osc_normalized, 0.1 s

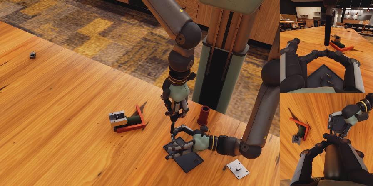R 521 5 995, -4 -6 -100, 20 98 -6, 26, tips 0 -6 144, 23 1 146, 0 37 145, -23 0 146. L 522 19 847, 34 -94 0, -94 -34 0, 0, tips 0 9 129, 23 -77 145, 0 -6 131, -23 -89 140. Base. Camera 1122 255 1679, -61 -39 -69, -54 84 0

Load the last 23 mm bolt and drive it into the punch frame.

[0.009, -0.004, 0.013, 0.000, 0.000, 0.000, 0.83, 0.000, 0.000, 0.000, 0.000, 0.000, 0.000, 0.000, 0.000, 0.000, 0.000, 0.000, 0.000, 0.000, 0.000, 0.000, 0.000, 0.000, 0.000, 1.00, 0.000, 0.000, 0.000, 0.000, 0.000, 0.000, 0.000, 0.000, 0.000, 0.000, 0.000, 0.000, 0.000, 0.000, 0.000]
